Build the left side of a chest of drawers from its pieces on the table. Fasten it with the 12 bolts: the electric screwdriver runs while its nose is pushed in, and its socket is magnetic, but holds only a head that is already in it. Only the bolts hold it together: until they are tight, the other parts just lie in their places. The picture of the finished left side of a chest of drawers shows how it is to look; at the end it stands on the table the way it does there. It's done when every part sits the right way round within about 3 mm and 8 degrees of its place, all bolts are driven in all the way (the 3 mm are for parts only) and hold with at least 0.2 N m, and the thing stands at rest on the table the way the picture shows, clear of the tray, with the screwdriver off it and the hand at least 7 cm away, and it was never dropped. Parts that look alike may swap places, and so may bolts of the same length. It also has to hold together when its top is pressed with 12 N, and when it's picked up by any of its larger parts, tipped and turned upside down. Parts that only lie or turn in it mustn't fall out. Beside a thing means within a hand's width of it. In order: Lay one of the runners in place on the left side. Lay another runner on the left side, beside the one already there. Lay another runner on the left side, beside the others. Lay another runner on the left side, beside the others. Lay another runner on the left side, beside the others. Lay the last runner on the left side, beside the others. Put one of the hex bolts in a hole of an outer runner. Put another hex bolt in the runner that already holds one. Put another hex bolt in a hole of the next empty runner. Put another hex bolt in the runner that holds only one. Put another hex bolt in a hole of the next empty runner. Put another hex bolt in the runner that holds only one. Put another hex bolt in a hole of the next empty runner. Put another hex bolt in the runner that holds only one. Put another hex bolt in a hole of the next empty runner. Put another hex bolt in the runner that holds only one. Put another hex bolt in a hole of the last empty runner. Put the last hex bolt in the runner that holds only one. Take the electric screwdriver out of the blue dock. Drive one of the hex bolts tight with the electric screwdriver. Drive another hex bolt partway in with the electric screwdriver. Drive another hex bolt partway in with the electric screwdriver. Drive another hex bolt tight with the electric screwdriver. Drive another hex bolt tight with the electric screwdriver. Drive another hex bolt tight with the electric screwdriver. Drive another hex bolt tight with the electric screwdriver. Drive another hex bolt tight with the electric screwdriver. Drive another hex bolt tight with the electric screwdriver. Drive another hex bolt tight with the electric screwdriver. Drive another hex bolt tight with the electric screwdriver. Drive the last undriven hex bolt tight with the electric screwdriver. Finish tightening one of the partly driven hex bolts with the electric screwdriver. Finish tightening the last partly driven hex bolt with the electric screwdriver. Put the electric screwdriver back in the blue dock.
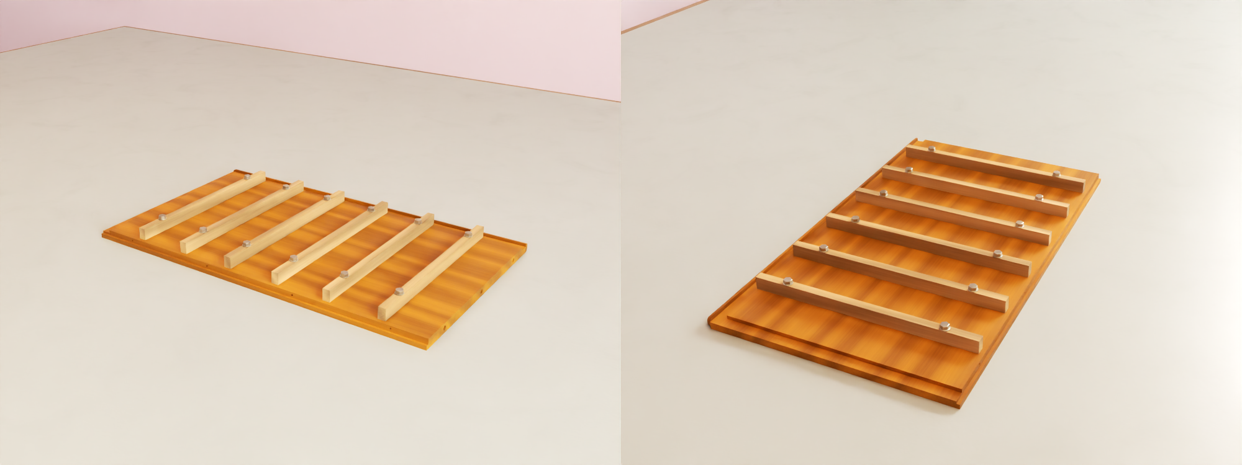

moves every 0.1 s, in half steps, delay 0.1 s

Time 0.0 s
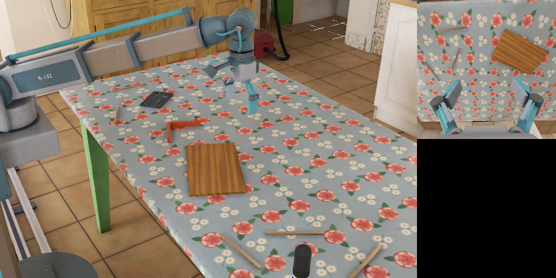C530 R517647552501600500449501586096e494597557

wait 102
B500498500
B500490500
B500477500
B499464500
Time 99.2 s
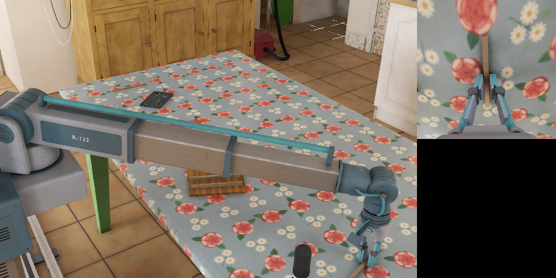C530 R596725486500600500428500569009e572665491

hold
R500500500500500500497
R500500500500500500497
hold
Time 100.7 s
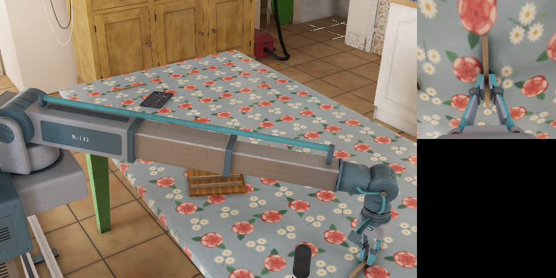C530 R596723486500600500428500569009e572663491

R462452557500504500500
R449460579500504500500
R438472596500506500500
R433480602500506500500
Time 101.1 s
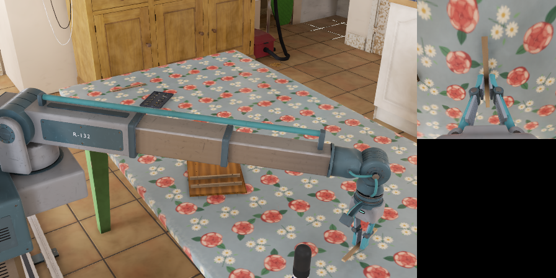C530 R591715494501600500429500571009e566656498

R430488607502506501500
R428494606502506501500
R426496609502506501500
R424494608500506500500
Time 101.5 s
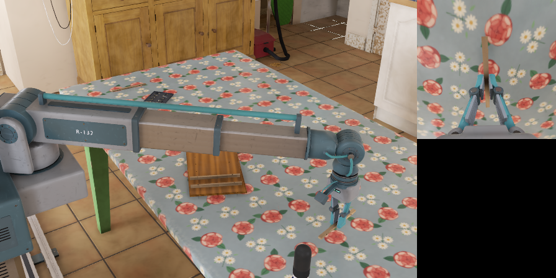C530 R579713511501600500432500573009e555654514

R422494611500506500500
R422496611500506500500
R423496612500506500500
R423496612500506500500
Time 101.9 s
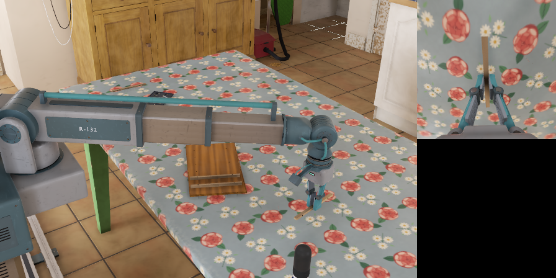C530 R567712529501600500434500575009e542653530

R426496612502506501500
R427496610502506501500
R427496607502506501500
R425498606500506500500
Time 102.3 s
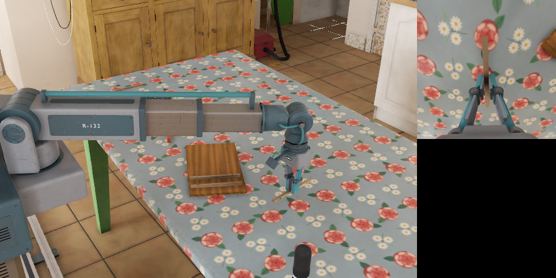C530 R554711548501600500437500578009e530653546

R424496608500506500500
R424496608500506500500
R424498611502506501500
R424498611502506501500
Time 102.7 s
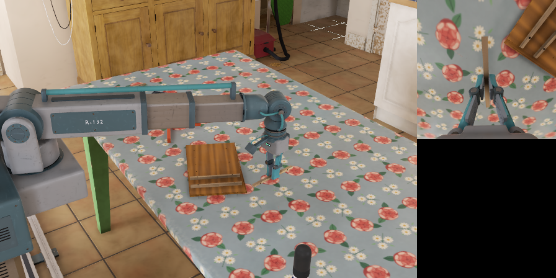C530 R542711566501600500440501580009e517652562

R427498610500506503500
R428498609499506502500
R428498606500506500500
R428500606500506500500
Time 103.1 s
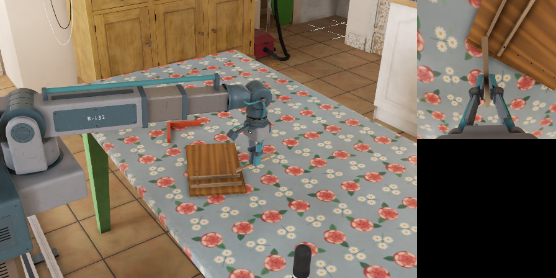C530 R530711585500600500443501582009e506652577

R425500606502506501500
R422500607502506501500
R422498607502506501500
R422498607500506500500
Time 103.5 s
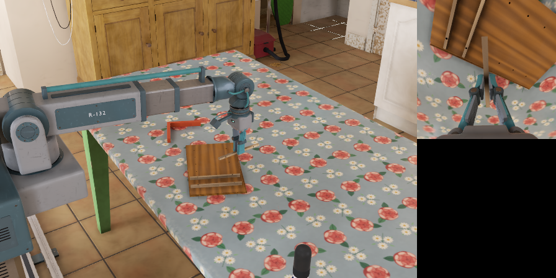C530 R517711603500600499446501584009e495652592

R424496608500506500500
R426496609500506500500
R427496610502506501500
R429496611502506501500
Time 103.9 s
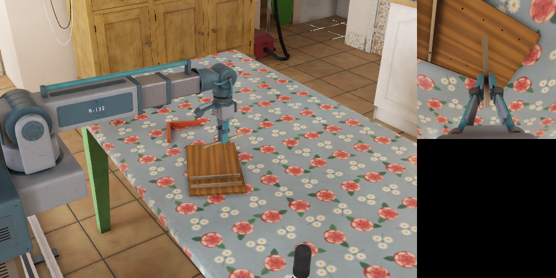C530 R505710621501600499449501586009e484651607

R430496610502506501500
R428496609502506501500
R425496606500506500500
R424498605500506500500
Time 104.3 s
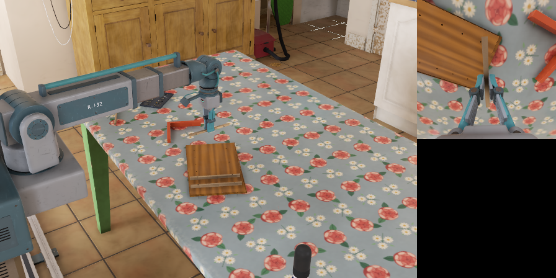C530 R493709639501600499452501588009e474651623

R427502600500506500500
R434506593502506501500
R442512586
R449516579502504501500
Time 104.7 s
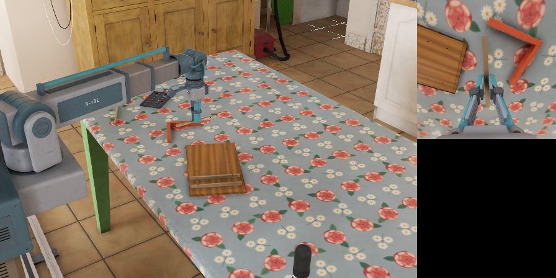C530 R481709656501600499455501589009e465651637

R455522571500504500500
R460530560
R473536542
R482540526502502501500
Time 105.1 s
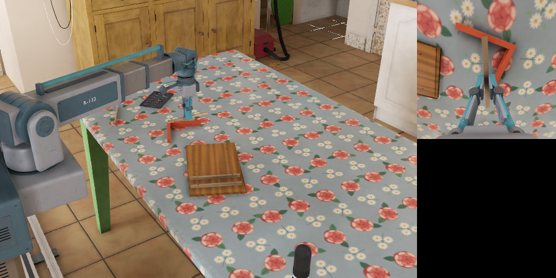C530 R473713669501600499457501590009e458654648

R492536511
R494530505
hold
hold
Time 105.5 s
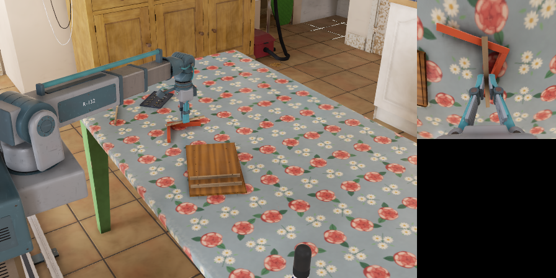C530 R471719672500600500458500591009e457659651

R500502500
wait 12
R500500500500500500509
hold
hold
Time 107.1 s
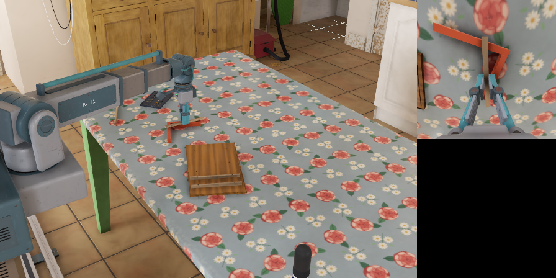C530 R470720672500600500458500591009e457660651

hold
hold
R500502500505500503500
R501502498513500506500
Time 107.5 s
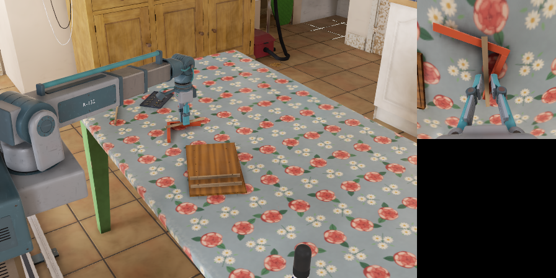C530 R470720672500600500458500591018e457660651

R501502498522500511500
R501500498528500512500
R502500497533500516500
R502500497539500518500
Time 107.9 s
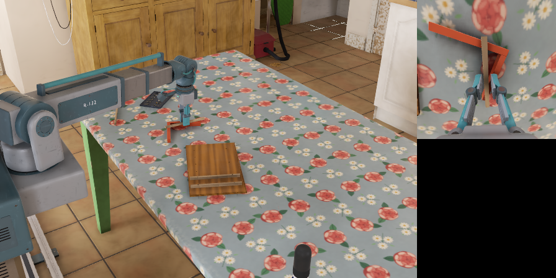C530 R470720672496599510458489590018e459660646

R503502495541500519500
R502502497542500520500
R502502497542500520500
R502502497542500520500
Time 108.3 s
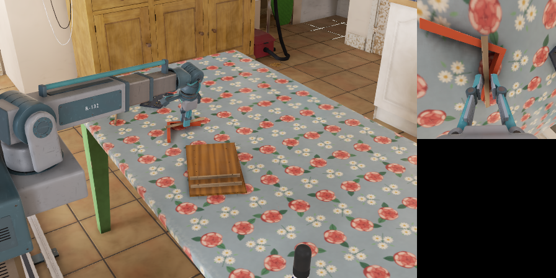C530 R471721671485594531460465585018e463663634

R501500496542500520500
R501500496542500520500
R502500497542500520500
R500502497542500520500
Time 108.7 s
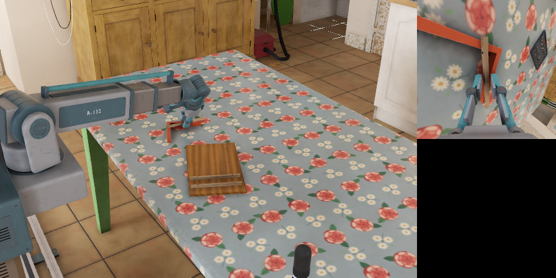C530 R471721671475581552465442574018e468669623

R501502498541502519500
R501502498541502519500
R502502497541500519500
R502504497541500519500
